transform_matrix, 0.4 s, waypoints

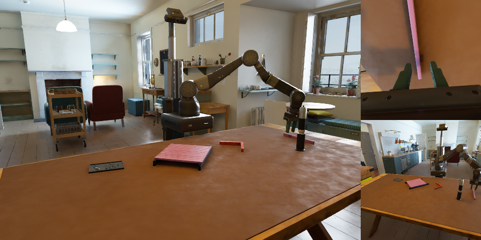R 515 467 49, -17 3 -99, -15 -99 -1, 36. Base. Camera 1463 -921 415, -84 51 -19, 52 85 -1
matrix: 0.975 -0.149 -0.167 0.515 -0.145 -0.989 0.035 0.467 -0.170 -0.010 -0.985 0.049; gripper: 0.036
base: 0.000 0.000 0.000

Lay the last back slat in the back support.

matrix: 0.989 -0.147 -0.013 0.566 -0.147 -0.989 0.007 0.456 -0.013 -0.005 -1.000 0.034
